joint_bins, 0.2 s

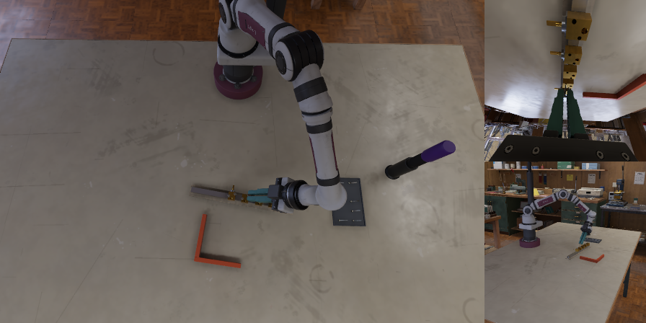R joints -23 59 72 -61 91 113, 435 45 71, -12 -64 -76, 98 -18 0, 6. Camera 559 9 781, -30 1 -95, -1 100 1

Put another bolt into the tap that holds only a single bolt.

128 130 128 129 126 130 0
